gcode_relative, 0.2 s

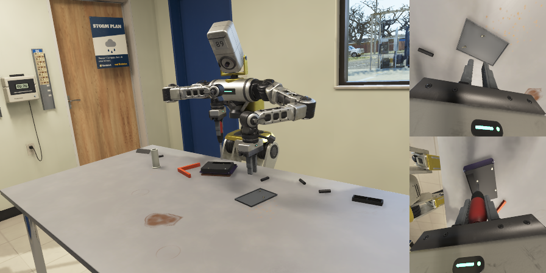R 290 91 203, 0 0 -100, 92 39 0, 30. L 450 401 112, 0 0 -100, 100 8 0, 20. Base. Camera 1415 1137 549, -68 -70 -23, -70 71 -9

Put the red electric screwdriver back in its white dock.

T1 G91 G1 X9.0 Y-24.0 Z14.5 A0.0 B0.0 C-3.6 S20.2
